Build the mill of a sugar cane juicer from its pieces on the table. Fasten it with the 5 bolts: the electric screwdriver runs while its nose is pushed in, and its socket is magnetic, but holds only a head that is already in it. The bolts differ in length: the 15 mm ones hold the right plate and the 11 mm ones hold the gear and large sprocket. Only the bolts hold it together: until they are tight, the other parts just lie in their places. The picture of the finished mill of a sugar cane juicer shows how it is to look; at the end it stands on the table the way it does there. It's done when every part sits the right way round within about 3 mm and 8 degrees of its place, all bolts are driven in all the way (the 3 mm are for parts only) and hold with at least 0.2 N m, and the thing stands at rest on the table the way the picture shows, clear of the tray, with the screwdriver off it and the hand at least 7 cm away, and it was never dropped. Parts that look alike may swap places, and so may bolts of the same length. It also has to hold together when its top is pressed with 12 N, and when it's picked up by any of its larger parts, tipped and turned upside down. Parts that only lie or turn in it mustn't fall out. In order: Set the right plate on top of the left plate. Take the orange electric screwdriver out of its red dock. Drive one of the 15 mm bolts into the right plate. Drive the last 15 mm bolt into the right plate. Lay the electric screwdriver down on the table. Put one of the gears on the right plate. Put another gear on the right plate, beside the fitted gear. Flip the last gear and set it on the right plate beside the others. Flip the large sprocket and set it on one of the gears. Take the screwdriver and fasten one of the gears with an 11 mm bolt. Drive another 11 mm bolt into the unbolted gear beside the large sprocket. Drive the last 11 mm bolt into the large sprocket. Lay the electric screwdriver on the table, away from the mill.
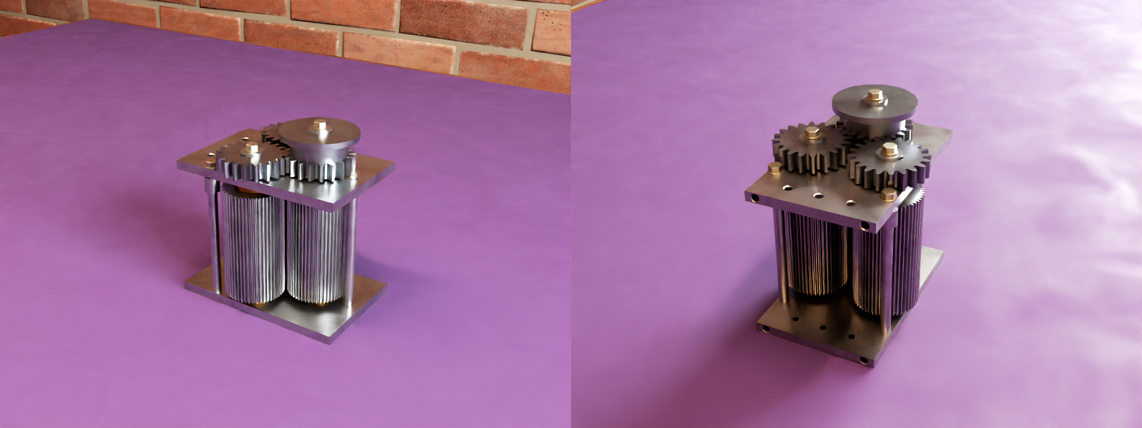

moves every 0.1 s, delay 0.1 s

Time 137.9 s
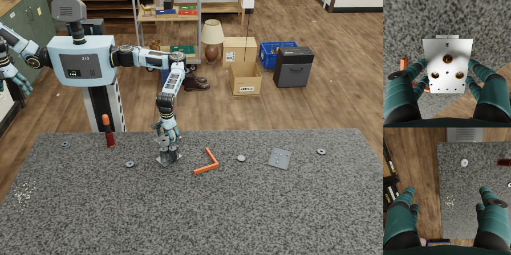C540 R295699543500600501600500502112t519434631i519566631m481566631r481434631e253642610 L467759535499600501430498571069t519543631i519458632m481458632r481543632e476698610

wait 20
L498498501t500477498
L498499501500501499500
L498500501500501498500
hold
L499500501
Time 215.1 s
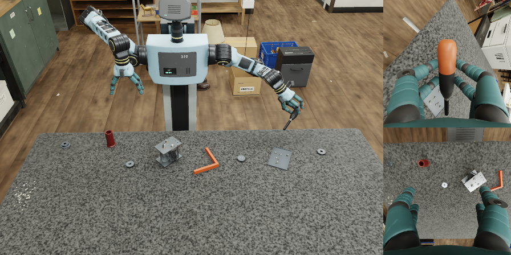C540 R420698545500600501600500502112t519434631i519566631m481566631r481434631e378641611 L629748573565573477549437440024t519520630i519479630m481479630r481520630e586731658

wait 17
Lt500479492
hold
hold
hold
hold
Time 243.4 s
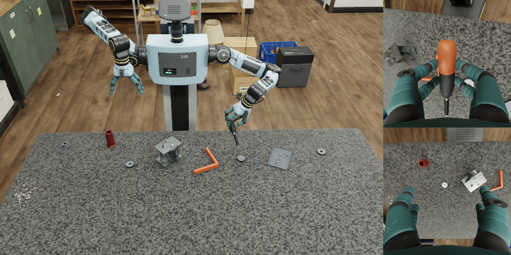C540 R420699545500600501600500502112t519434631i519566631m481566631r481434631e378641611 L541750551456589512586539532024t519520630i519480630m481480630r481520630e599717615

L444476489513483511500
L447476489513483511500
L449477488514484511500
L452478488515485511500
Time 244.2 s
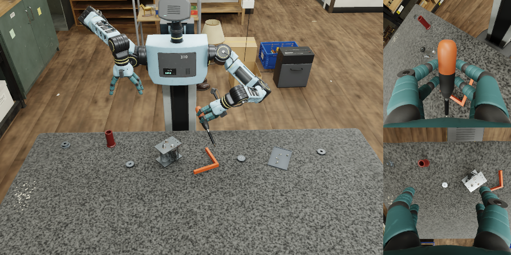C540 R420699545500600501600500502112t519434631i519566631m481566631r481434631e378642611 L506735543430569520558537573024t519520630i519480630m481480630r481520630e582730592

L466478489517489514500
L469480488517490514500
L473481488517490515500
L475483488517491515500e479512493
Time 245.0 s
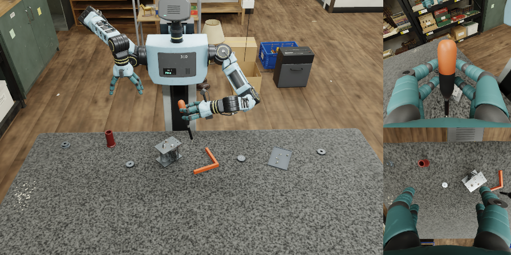C540 R420699545500600501600500502112t519434631i519566631m481566631r481434631e378641612 L484721535408530525530515594024t519520630i519480630m481480630r481520630e566737584

L483493495518496516500
L485499497517497515500
L487506497515498513500
L490515498512499510500
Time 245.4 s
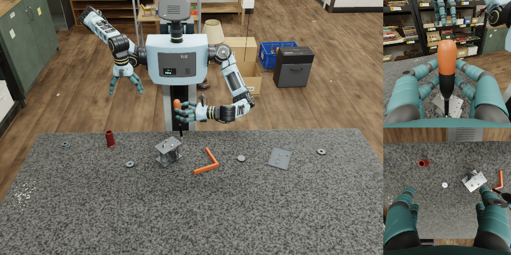C540 R420699545500600501600500502112t519434631i519566631m481566631r481434631e378641612 L479720533404510526526501597024t519520630i519480630m481480630r481520630e562741585

L494521498507499506500
L498523500
L500520501
L500516502
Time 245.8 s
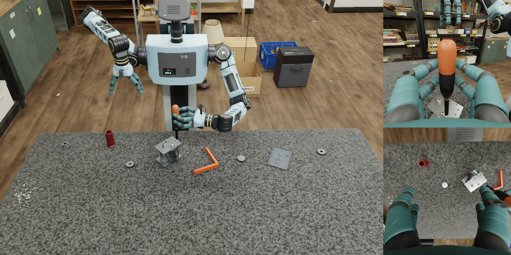C540 R420699545500600501600500502112t519434631i519566631m481566631r481434631e378641612 L477726532403501525525495597024t519520630i519480630m481480630r481520630e558745588

L500511502500500500500
L500507502
L500503501
hold
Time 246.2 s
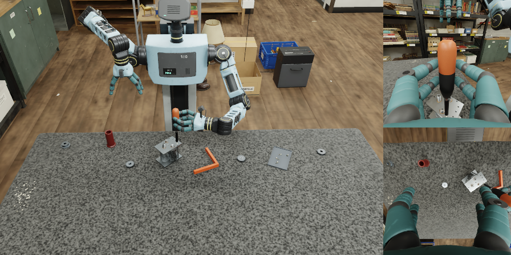C540 R420699545500600501600500502112t519434631i519566631m481566631r481434631e378641612 L477730533403501525525495597024t519520630i519480630m481480630r481520630e558747589

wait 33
Li501534482
hold
hold
hold
hold
hold
hold
hold
hold
hold
hold
hold
hold
hold
hold
hold
hold
hold
hold
hold
hold
hold
hold
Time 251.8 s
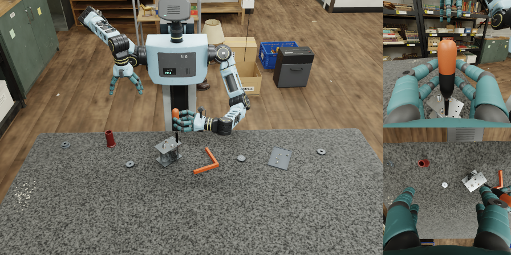C540 R420699545500600501600500502112t519434631i519566631m481566631r481434631e378641612 L477730533403501525525495597024t519520630i519480630m481480630r481520630e558747589

hold
hold
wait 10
Lm500536480
hold
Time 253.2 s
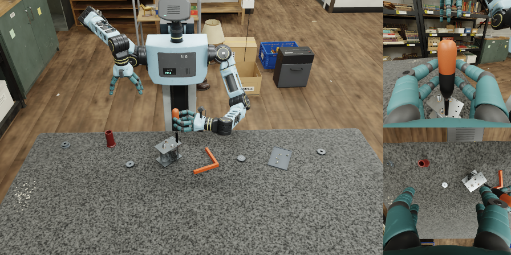C540 R420699545500600501600500502112t519434631i519566631m481566631r481434631e378641612 L477730533403501525525495597024t519520630i519480630m481480630r481520630e558747589

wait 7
L501500502
L501501502
L502502502
L502502502
L502502502
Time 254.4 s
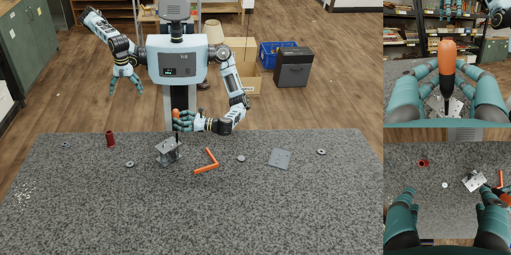C540 R420699545500600501600500502112t519434631i519566631m481566631r481434631e378641612 L477731533403501525525495597024t519520630i519480630m481480630r481520630e558747589

hold
hold
hold
hold
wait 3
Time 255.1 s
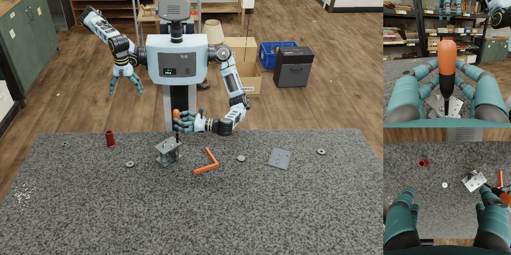C540 R420699545500600501600500502112t519434631i519566631m481566631r481434631e378641612 L477732533403501525525495597024t519520630i519480630m481480630r481520630e558747590

hold
hold
hold
hold
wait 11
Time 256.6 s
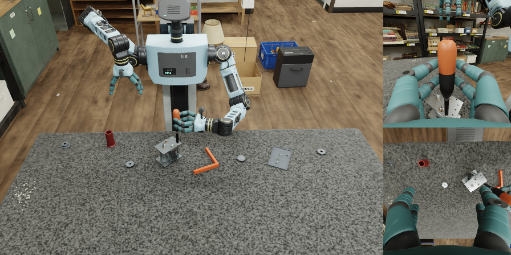C540 R420699545500600501600500502112t519434631i519566631m481566631r481434631e378641612 L477732533403501525525495597024t519520630i519480630m481480630r481520630e558747590

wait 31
Lr500464479
hold
hold
hold
hold
hold
hold
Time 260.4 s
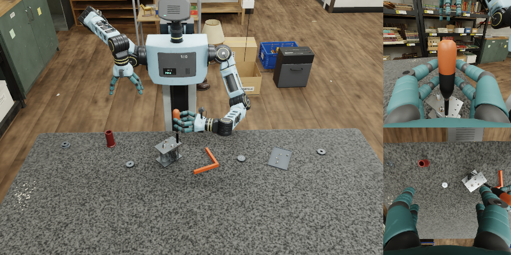C540 R420699545500600501600500502112t519434631i519566631m481566631r481434631e378641612 L477732533403501525525495597024t519520630i519480630m481480630r481520630e558747590

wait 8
L500500502
L500501502
L500502502
L500502502
hold
hold
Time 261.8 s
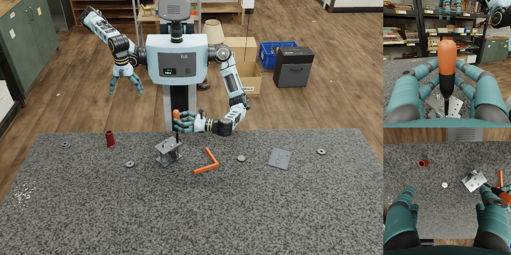C540 R420699545500600501600500502112t519434631i519566631m481566631r481434631e378641612 L477732533403501525525495597024t519520630i519480630m481480630r481520630e558747590

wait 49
L500500501
L500499500
L500498500
L501497500
Li500535482
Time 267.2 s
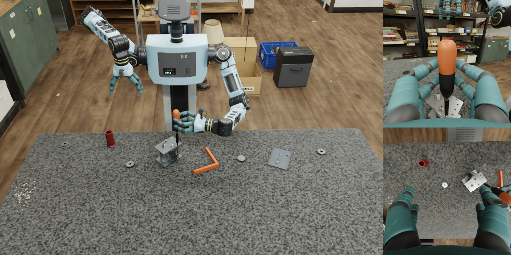C540 R420699545500600501600500502112t519434631i519566631m481566631r481434631e378641611 L477732533403501525525495597024t519520630i519480630m481480630r481520630e558747590

L501497501
hold
hold
hold
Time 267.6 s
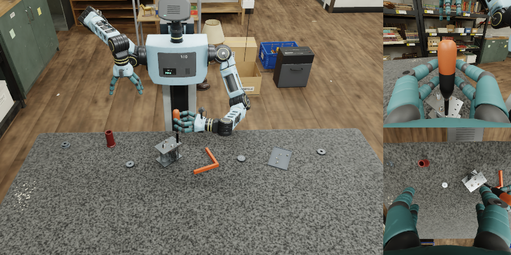C540 R420699545500600501600500502112t519434631i519566631m481566631r481434631e378641612 L477732533403501525525495597024t519520630i519480630m481480630r481520630e558747590

hold
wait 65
L501500502
L501501502
L500502502
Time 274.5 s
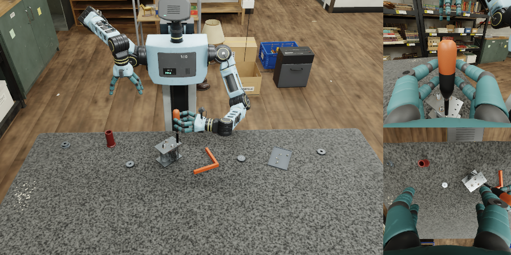C540 R420699545500600501600500502112t519434631i519566631m481566631r481434631e378641612 L478732533403501525525495597024t519520630i519480630m481480630r481520630e558747590

L500502501
hold
hold
L500501500
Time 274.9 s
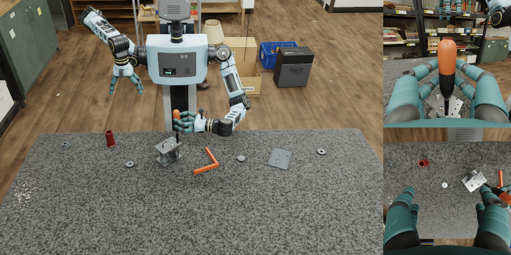C540 R420699545500600501600500502112t519434631i519566631m481566631r481434631e378641611 L478732533403501525525495597024t519520630i519480630m481480630r481520630e558747590

hold
hold
L500501501
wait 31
Li501535481
hold
hold
hold
hold
hold
hold
hold
hold
hold
hold
hold
hold
L500500501
L500499501
L500497501
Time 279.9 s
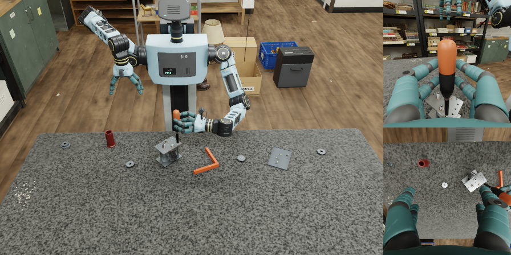C540 R420699545500600501600500502112t519434631i519566631m481566631r481434631e378641611 L478732533403501525525495597024t519520630i519480630m481480630r481520630e558747590

L500497501
L500496501
hold
L500497501
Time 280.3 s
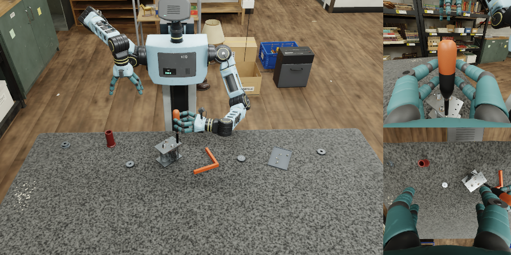C540 R420699545500600501600500502112t519434631i519566631m481566631r481434631e378641611 L477732533403501525525495597024t519520630i519480630m481480630r481520630e558747590

hold
hold
hold
hold
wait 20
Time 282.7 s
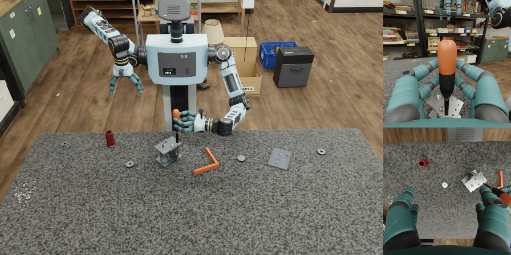C540 R420699545500600501600500502112t519434631i519566631m481566631r481434631e378641612 L477732533403501525525495597024t519520630i519480630m481480630r481520630e558747589

hold
hold
hold
hold
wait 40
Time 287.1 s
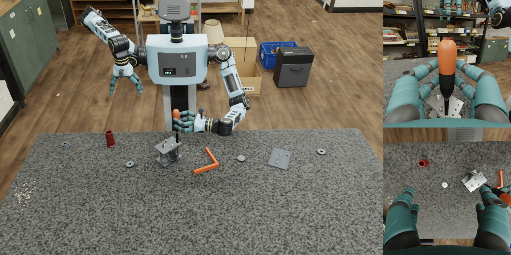C540 R420699545500600501600500502112t519434631i519566631m481566631r481434631e378641612 L477732533403501525525495597024t519520630i519480630m481480630r481520630e558747589

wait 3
L500500501
L500501502
hold
L501501502
L501501501
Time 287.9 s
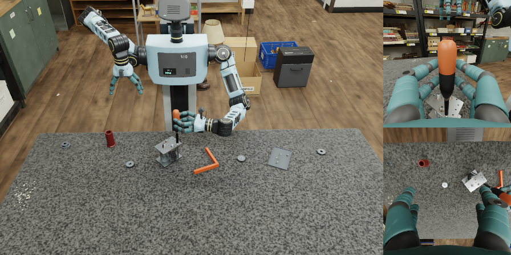C540 R420699545500600501600500502112t519434631i519566631m481566631r481434631e378641612 L477732533403501525525495597024t519520630i519480630m481480630r481520630e558747590

L501502501
hold
hold
hold
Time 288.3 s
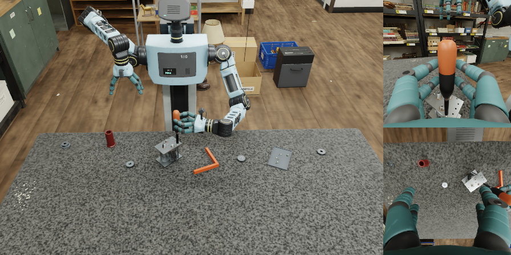C540 R420699545500600501600500502112t519434631i519566631m481566631r481434631e378641612 L477733533403501525525495597024t519520630i519480630m481480630r481520630e558747590

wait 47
L500500501
L500501501
L500502502
L500503502
L501503502
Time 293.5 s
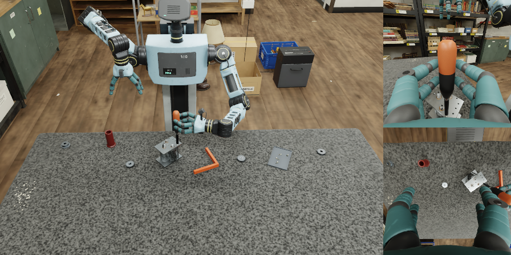C540 R420699545500600501600500502112t519434631i519566631m481566631r481434631e378641612 L477734533403501525525495597024t519520630i519480630m481480630r481520630e558748590

L501503501
L501503501
L500503500
hold
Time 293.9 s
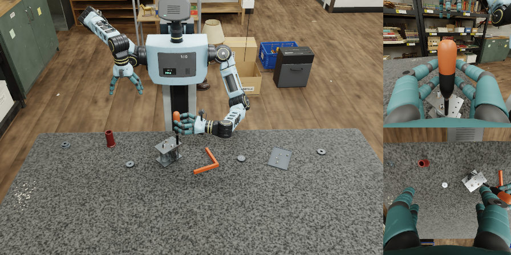C540 R420699545500600501600500502112t519434631i519566631m481566631r481434631e378641612 L478735533403501525525495597024t519520630i519480630m481480630r481520630e558748590

L500503501
hold
L500503501
L500503501
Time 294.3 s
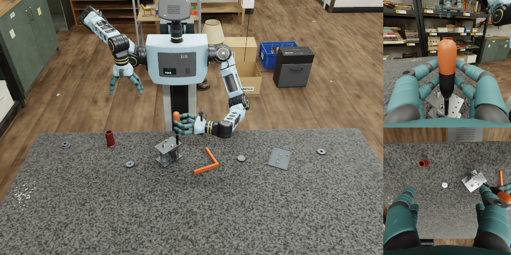C540 R420699545500600501600500502112t519434631i519566631m481566631r481434631e378641611 L477735533403501525525495597024t519520630i519480630m481480630r481520630e557748590

hold
L500503500
L500503500
hold
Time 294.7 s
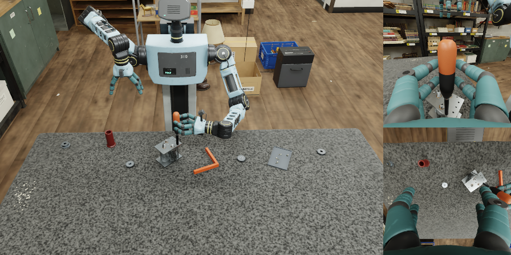C540 R420699545500600501600500502112t519434631i519566631m481566631r481434631e378641611 L477735533403501525525495597024t519520630i519480630m481480630r481520630e557748590

L500504501
hold
L500504501
L500504501
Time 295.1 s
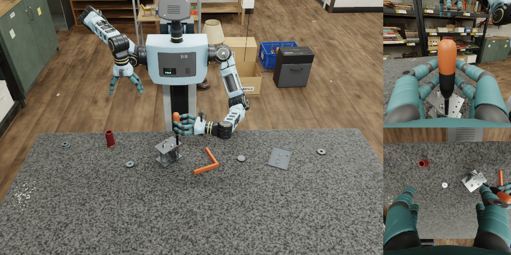C540 R420699545500600501600500502112t519434631i519566631m481566631r481434631e378641611 L477736533403501525525495597024t519520630i519480630m481480630r481520630e557748590

hold
L500504501
L500504501
hold
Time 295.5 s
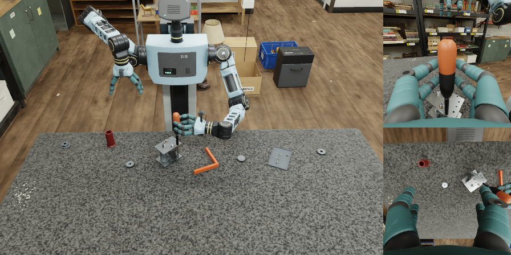C540 R420699545500600501600500502112t519434631i519566631m481566631r481434631e378641611 L477736533403501525525495597024t519520630i519480630m481480630r481520630e557748590

L500504501
L500505501
hold
hold
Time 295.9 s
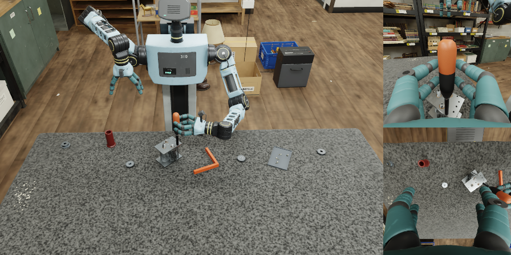C540 R420699545500600501600500502112t519434631i519566631m481566631r481434631e378641611 L477736533403501525525495597024t519520630i519480630m481480630r481520630e557748590

L501505501
hold
hold
hold
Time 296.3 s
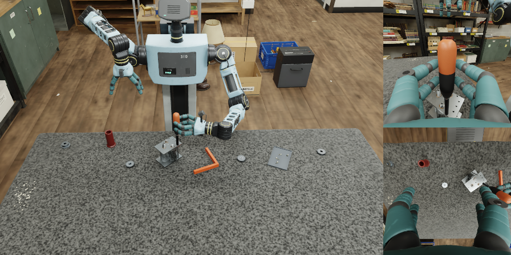C540 R420699545500600501600500502112t519434631i519566631m481566631r481434631e378641611 L477737533403501525525495597024t519520630i519480630m481480630r481520630e557748590

hold
Li501535481
L500504501i501535481
Li501535481r501464479
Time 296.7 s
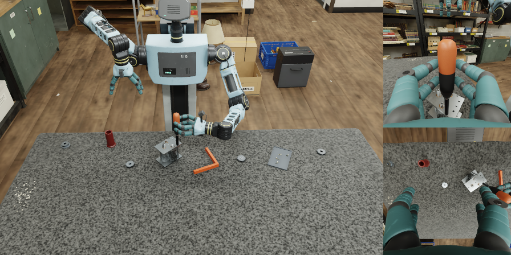C540 R420699545500600501600500502112t519434631i519566631m481566631r481434631e378641611 L477737533403501525525495597024t519520630i519480630m481480630r481520630e557748590

Li501535481r501464479
Li501535481r501464479
Li501535481m501536480r501464479
Li501535481m501536480r501464479
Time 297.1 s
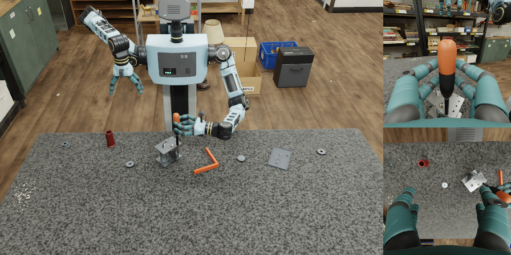C540 R420699545500600501600500502112t519434631i519566631m481566631r481434631e378641611 L477737533403501525525495597024t519520630i519480630m481480630r481520630e557748590

Li501535481m501536480r501464479
Li501535481m501536480r501464479
Li501535481m501536480r501464479
Li501535481m501536480r501464479
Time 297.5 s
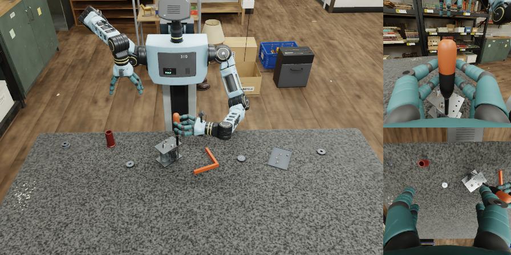C540 R420699545500600501600500502112t519434631i519566631m481566631r481434631e378641611 L477737533403501525525495597024t519520630i519480630m481480630r481520630e557748591

Li501535481m501536480r501464479
Li501535481m501536480r501464479
Li501535481m501536480r501464479
Li501535481m501536480r501464479
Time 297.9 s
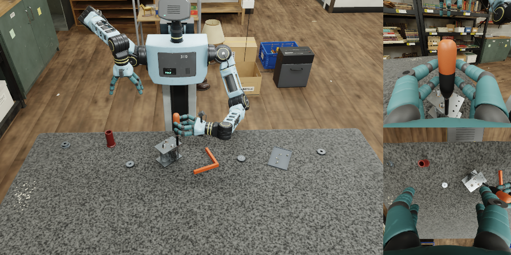C540 R420699545500600501600500502112t519434631i519566631m481566631r481434631e378641611 L477737533403501525525495597024t519520630i519480630m481480630r481520630e557748591

Li501534482m501535482r501463479
Lt500476490i501533483m501534482r501463478
Li501533483m501534482r501463478
Li501534482m501534482r501463478
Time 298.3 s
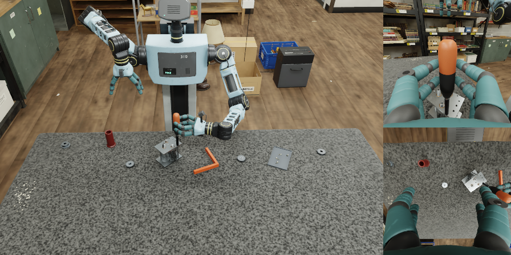C540 R420699545500600501600500502112t519434631i519566631m481566631r481434631e378641611 L477737533403501525525495597024t519521631i519480630m481480630r481521631e557748591

Li501534482m501535481r501463478
Li501534482m501535481r501463478
Li501534482m501535481r501463478
Li501534482m501535481r501463478
Li501534482m501535481r501463478
Li501534482m501535481r501463478
Li501534482m501535481r501463478
Li501534482m501535481r501463478
Li501534482m501535481r501463478
Li501534482m501535481r501463478
Li501534482m501535482r501463478
Li501534482m501535482r501463478
Li501534482m501535481r501463478
Li501534482m501535481r501463478
Li501534482m501535481r501463478
Lt499477490i501534482m501535481r501463478
Li501534482m501535481r501463478
Li501534482m501535481r501463478
Li501534482m501535481r501463478
Li501534482m501535481r501463478
Li501534482m501535481r501463478
Lt500477490i501534482m501535481r501463478
Li501534482m501535481r501463478
Li501534482m501535481r501463478
Li501534482m501535481r501463478
Li501534482m501535481r501463478
Li501534482m501535481r501463478
Li501534482m501535481r501463478
Li501534482m501535482r501463478
Li501534482m501535482r501463478
Li501534482m501535482r501463478
Li501534482m501535481r501463478
Li501534482m501535481r501463478
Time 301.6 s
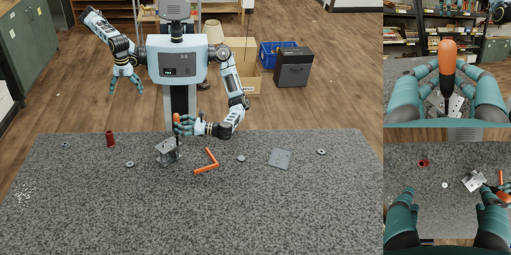C540 R420699545500600501600500502112t519434631i519566631m481566631r481434631e378641611 L477737533403501525525495597024t518520631i519480630m481480630r481520631e557748591

Li501534482m501535481r501463478
Li501534482m501535481r501463478
Li501534482m501535481r501463478
Li501534482m501535481r501463478
Li501534482m501535481r501463478
Li501534482m501535481r501463478
Li501534482r501463478
Li501534482m501535482r501463478
Li501534482m501535482r501463478
Li501534482r501463478
Li501534482r501463478
Li501534482r501463478
Li501534482r501463478
L500502501i501534482r501463478
L500500501i501534482r501463478
L500497501i501534482
L500494501i501534482
L500490502i501534482
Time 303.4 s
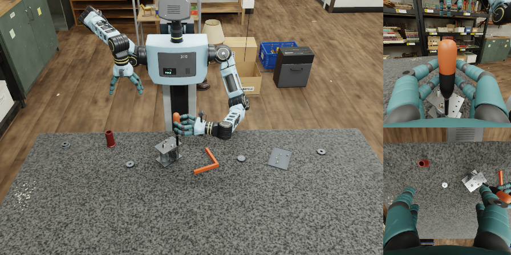C540 R420699545500600501600500502112t519434631i519566631m481566631r481434631e378641611 L477736533403501525525495597024t518520631i519480630m481480630r481520631e557748590

L500486503i501534482
L501482506
L503484510
L504488511
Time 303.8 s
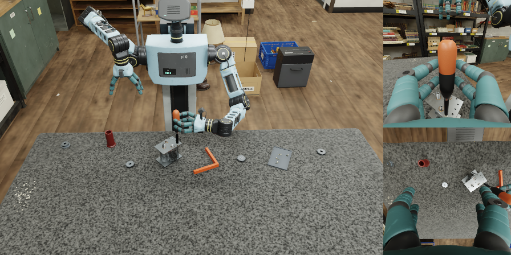C540 R420699545500600501600500502112t519434631i519566631m481566631r481434631e378641612 L477732533403501525525495597024t518520630i519480630m481480630r481520630e558748590

L503493510
L502497507
hold
hold
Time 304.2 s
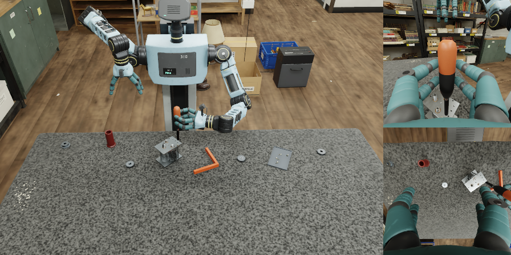C540 R420699545500600501600500502112t519434631i519566631m481566631r481434631e378641611 L478730536403501525525495597024t518520630i519480630m481480630r481520630e560748592

hold
hold
Lm500535481
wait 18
Li500534483
hold
hold
Lr500464478
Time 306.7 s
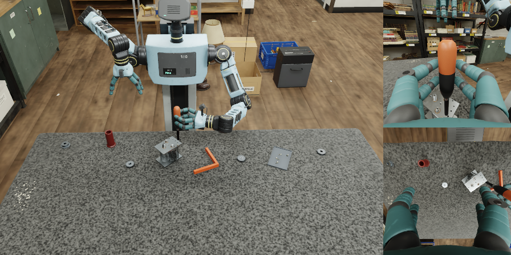C540 R420699545500600501600500502112t519434631i519566631m481566631r481434631e378641611 L478730536403501525525495597024t518520630i519479630m481479630r481520630e560748592

Li500535482
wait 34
Lt501477490
hold
hold
hold
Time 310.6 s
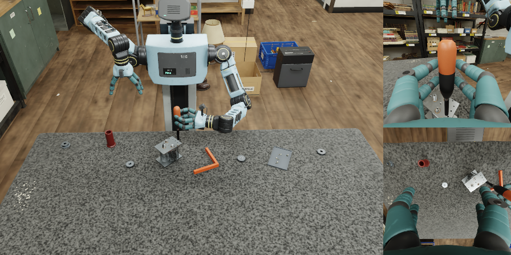C540 R420699545500600501600500502112t519434631i519566631m481566631r481434631e378641611 L478730536403501525525495597024t519520630i519479630m481479630r481520630e560748592

hold
hold
hold
hold
Lr500464479
hold
hold
hold
hold
Lm500536481
hold
hold
hold
hold
Li500535481
hold
hold
hold
hold
hold
hold
hold
hold
hold
hold
hold
hold
hold
hold
hold
hold
hold
hold
Lt499478491
hold
hold
hold
hold
hold
hold
hold
hold
Lm500536480
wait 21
Lt501478491
hold
hold
hold
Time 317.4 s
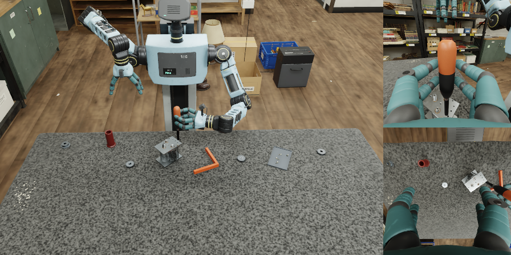C540 R420699545500600501600500502112t519434631i519566631m481566631r481434631e378641611 L478730536403501525525495597024t519520630i519479630m481479631r481520630e560748592

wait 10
Lr500465480
hold
hold
hold
hold
L500497501
L500493501
L504488502499500500500
L510484503498499499500
L522486507495497498500
